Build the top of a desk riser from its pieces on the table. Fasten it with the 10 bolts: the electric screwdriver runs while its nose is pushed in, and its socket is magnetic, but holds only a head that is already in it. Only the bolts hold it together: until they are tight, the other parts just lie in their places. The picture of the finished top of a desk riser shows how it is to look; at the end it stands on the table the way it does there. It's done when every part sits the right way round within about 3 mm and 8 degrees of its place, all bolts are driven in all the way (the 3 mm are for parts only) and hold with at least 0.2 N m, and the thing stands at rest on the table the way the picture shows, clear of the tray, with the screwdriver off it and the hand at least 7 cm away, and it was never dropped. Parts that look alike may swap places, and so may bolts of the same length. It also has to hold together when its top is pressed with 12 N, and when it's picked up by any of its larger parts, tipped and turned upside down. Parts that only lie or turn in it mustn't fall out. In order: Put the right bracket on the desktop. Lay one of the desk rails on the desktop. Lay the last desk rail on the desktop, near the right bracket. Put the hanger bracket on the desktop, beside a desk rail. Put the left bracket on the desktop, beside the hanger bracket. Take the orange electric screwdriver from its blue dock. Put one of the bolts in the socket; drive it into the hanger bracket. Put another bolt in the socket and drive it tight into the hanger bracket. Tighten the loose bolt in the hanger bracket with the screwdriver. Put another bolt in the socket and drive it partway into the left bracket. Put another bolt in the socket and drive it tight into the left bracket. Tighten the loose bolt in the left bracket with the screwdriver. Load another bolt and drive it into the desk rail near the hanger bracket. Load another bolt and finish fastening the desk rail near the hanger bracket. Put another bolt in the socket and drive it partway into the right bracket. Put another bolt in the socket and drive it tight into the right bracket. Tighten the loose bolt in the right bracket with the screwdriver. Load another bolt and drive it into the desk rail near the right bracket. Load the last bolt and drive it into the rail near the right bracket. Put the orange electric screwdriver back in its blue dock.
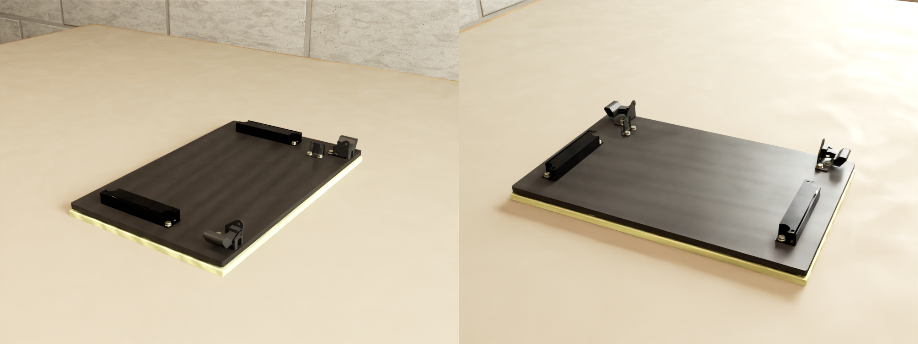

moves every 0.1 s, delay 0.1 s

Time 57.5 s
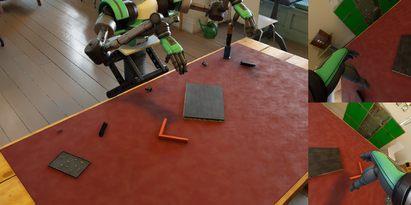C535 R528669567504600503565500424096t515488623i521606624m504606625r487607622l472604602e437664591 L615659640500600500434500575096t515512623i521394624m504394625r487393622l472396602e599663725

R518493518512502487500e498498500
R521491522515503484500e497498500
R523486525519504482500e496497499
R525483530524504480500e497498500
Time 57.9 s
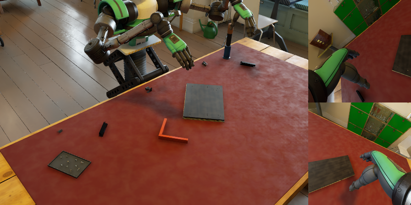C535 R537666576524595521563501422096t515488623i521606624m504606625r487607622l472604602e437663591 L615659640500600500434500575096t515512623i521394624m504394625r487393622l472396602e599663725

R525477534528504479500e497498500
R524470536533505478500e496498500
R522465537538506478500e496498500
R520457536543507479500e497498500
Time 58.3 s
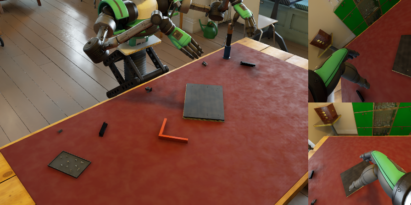C535 R549655592551567554560517422096t515488623i521606624m504606625r487607622l472604602e436662590 L615659640500600500434500575096t515512623i521394624m504394625r487393622l472396602e599663725

R516450534549506481500e497497500
R511446529554505483500e496498500
R507442522559505484500e495498500
R502440514563503487500e495498500
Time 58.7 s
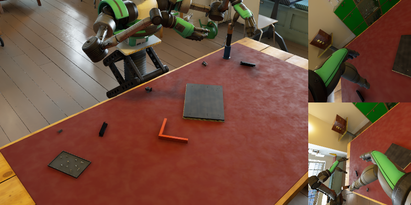C535 R555631605567504574562552441096t515488623i521606624m504606625r487607622l472604602e434661590 L615659640500600500434500575096t515512623i521394624m504394625r487393622l472396602e599663725

R499439508567500489500e497497500
R497438503571496491500e500497500
R496443497574492494500
R495451489576489496500e504498499
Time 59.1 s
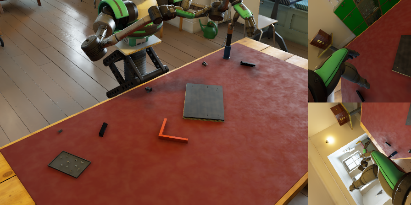C535 R555603607562433541571570507096t515488623i521606624m504606625r487607622l472604602e433660590 L615659640500600500434500575096t515512623i521394624m504394625r487393622l472396602e599663725

R496462481577486498500
R498471472576486498500
R501476459572490496500
R503482447566497495500e509489498
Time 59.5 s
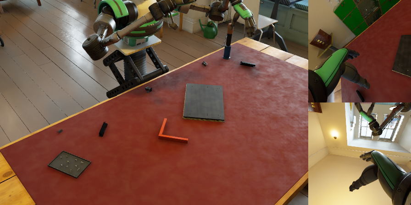C535 R554588595560427468564519575096t515488623i521606624m504606625r487607622l472604602e435658590 L615659640500600500434500575096t515512623i521394624m504394625r487393622l472396602e599663725

R504492442562501496500
R505506446560502498500
R504518453559503499500
R504527463556504501500
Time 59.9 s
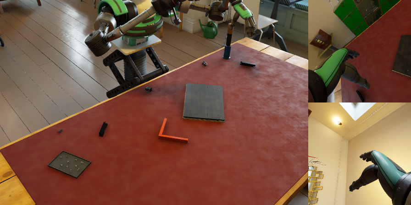C535 R556589570557477421563451560096t515488623i521606624m504606625r487607622l472604602e439653589 L615659640500600500434500575096t515512623i521394624m504394625r487393622l472396602e599663725

R503533473553504503500e509487499
R501537484550505504500e507485499
R498538492546506506500e507485500
R496536498540506508500e507486500
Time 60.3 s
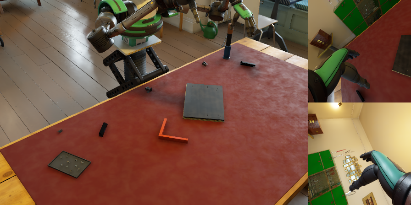C535 R557606560551541424568428507096t515488623i521606624m504606625r487607622l472604602e443648589 L615659640500600500434500575096t515512623i521394624m504394625r487393622l472396602e599663725

R494531503535506510500
R492530508532506511500e507487501
R491524511528506511500 L500498500
R489520514524505510500e504488501
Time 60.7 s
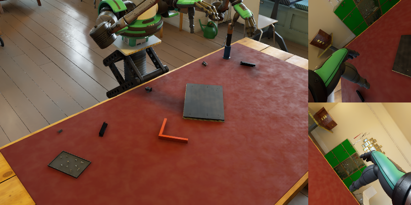C535 R554620563537579451577444468096t515488623i521606624m504606625r487607622l472604602e446643589 L615659640500600500434500575096t515512623i521394624m504394625r487393622l472396602e599663725

R489517515520504509500
R490513512517503509500e503491501
R492509511513502507500
R493507510510502506500
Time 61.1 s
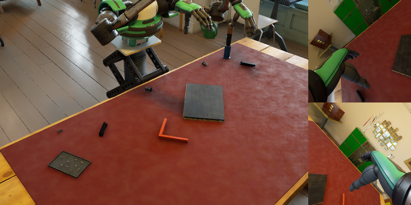C535 R549628569523594474580466451096t515488623i521606624m504606625r487607622l472604602e447639589 L615659640500600500434500575096t515512623i521394624m504394625r487393622l472396602e599663725

R495504508507501504500
R497501504504501502500
hold
hold
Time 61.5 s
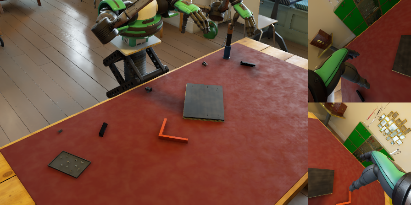C535 R547630572519596481581474447096t515488623i521606624m504606625r487607622l472604602e448638589 L615659640500600500434500575096t515512623i521394624m504394625r487393622l472396602e599663725

hold
hold
hold
hold
hold
hold
R500500501
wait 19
Rm500497500
Ri498500500m500480498r500487501l500497502
Ri496500500m500453483r500460494l502476507
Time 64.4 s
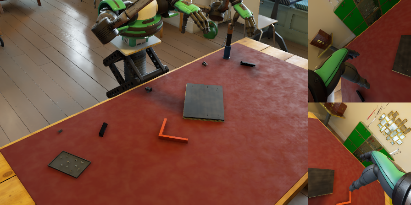C535 R547630572519596481581474447096t515488623i521606624m504604625r487606622l472604602e448638589 L615659640500600500434500575096t515512623i521394624m504394625r487393622l472396602e599663725

Ri495500500m502444459r502439468l506444494
Rm502461454r503450451l507439465
Ri498500500m502485468r502476453l504463454
Rr501496474l501491465
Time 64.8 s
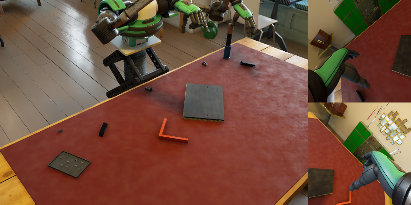C535 R547630572519596481581474447071t515488623i516604624m506544582r490541582l478540584e448638589 L615659640500600500434500575096t515512623i521394624m504394625r487393622l472396602e599663725

Rm500500496r500500491l500500488
Rl501500498
Rl501500498
R500501502500499500500t500504501i500497501
R502506509499495501500t500509502i500491502
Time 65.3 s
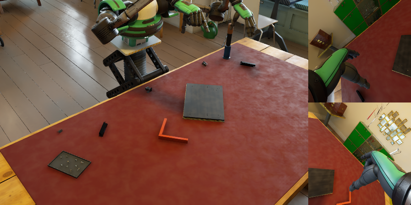C535 R547630572519596481581474447072t515488623i515605624m506544574r490540567l479538561e448638589 L615659640500600500434500575096t515512623i521394624m504394625r487393622l472396602e599663725

R504513518497491501500t500511501i500489501l500501499
R506520528495487501500t500513500i500488500e492508499
R508525535494484501500t500510500i500489500
R509528539494482502500t500511500i500487500
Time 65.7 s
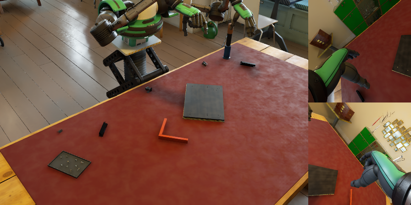C535 R549636581520596479588473461050t515502625i516591625m506544574r490540567l479539560e447640589 L615659640500600500434500575096t515512623i521394624m504394625r487393622l472396602e599663725

R509531540494481502500t500513500i500487500
R510530540494481502500t500502500i500498500
R510530540494481502500t500505500i500496500m500500499r500500499l500500499
R509530541495481501500t500509499i500492499m500500497r500500497l500500497
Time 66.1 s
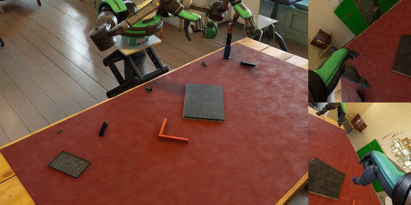C535 R553649597523594476596473488035t515512625i515581625m506544574r490540567l479539560e445646589 L615659640500600500434500575096t515512623i521394624m504394625r487393622l472396602e599663725

R509530541495481501500t500513499i500488499l501500497
R508529540494481502500t501512498i501489498m500500497r500500497e506510501
R508529540494481502500t500498500i500503500m501500500r500500499l501500500
R508530539494481501500i499506501m500500502r500500502l500500502
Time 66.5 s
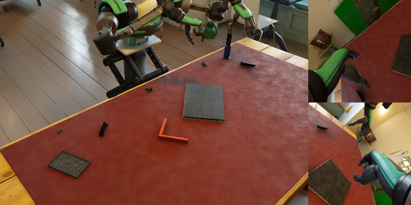C535 R557661614528593474596476517016t516525623i516568624m506544571r490540563l479539557e448651589 L615659640500600500434500575096t515512623i521394624m504394625r487393622l472396602e599663725

R509531540494481501500r500500502
R510530539494482502500m500500503r500500502
R510529540494481502500l500500501
R509529540494481501500m500500501r500500501e520508503
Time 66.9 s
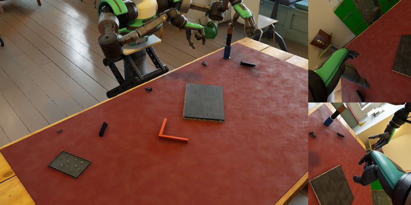C535 R561674631533591474588481544026t515518624i515576625m506544574r490540565l479539559e454656590 L615659640500600500434500575096t515512623i521394624m504394625r487393622l472396602e599662726

R509530540494481501500
R509530539494481502500
R509528538494481501500
R509529539494481501500
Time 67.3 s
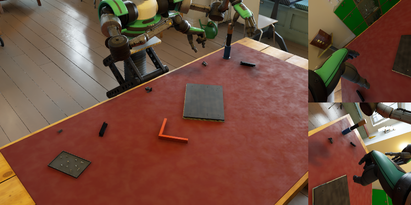C535 R565686647538589476573488568027t515518624i515576625m506544574r490540566l479539559e463660592 L615659640500600500434500575096t515512623i521394624m504394625r487393622l472396602e599663725

R509529539494482501500
R509529540494482502500
R509530540494481502500
R508530540494481502500
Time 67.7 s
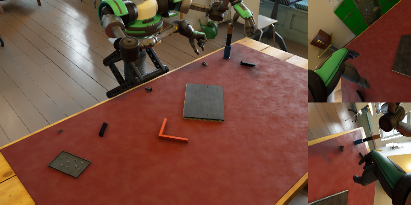C535 R569699664542588478552496585027t515518624i515576625m506544574r490540566l479539559e474664596 L615659640500600500434500575096t515512623i521394624m504394625r487393622l472396602e599663725

R508529540494481501500
R508529540494481501500
R509529540494481501500e529504524
R509528538495482501500
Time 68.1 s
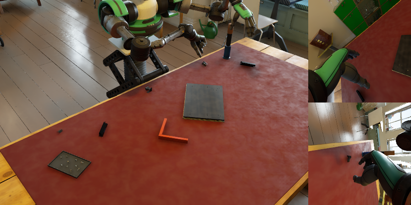C535 R573711681545587482527506596027t515518624i515576625m506544574r490540566l479539559e487667605 L615659640500600500434500575096t515512623i521394624m504394625r487393622l472396602e599663725

R508525534495484501500
R506520525496488501500
R504511516498492500500e510509515
R501505508499496500500
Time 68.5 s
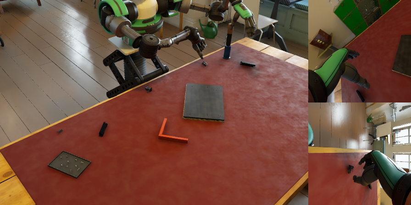C535 R576721693547587486506513599027t515518624i515576625m506544574r490540566l479539559e497669615 L615659640500600500434500575096t515512623i521394624m504394625r487393622l472396602e599663725

hold
hold
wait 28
R500500500
R502506498e498510503
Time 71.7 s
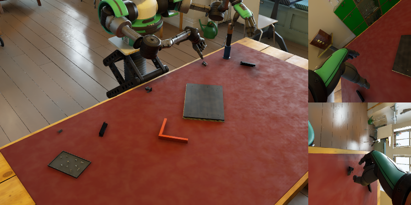C535 R576722695547587486504513599027t515518624i515576625m506544574r490540566l479539559e498671617 L615659640500600500434500575096t515512623i521394624m504394625r487393622l472396602e599663725

R505515497e496520506
R506521497500501500500
R506523497
R505519498e498512506
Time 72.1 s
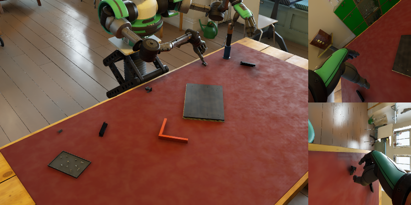C535 R578727694547587486505513599027t515518624i515576625m506544574r490540566l479539559e497676619 L615659640500600500434500575096t515512623i521394624m504394625r487393622l472396602e599663725

R503514499
R501508500
R501503500e499505502
hold
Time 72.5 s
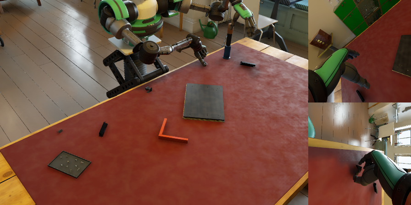C535 R579733693547587486505513599027t515518624i515575625m506544574r490540566l479539559e496680621 L615659640500600500434500575096t515512623i521394624m504394625r487393622l472396602e599663725

Ri500501500
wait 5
Ri500502500
Rt500501500i500500501
Rt500504500i500496500
hold
Rt500504501i500494500
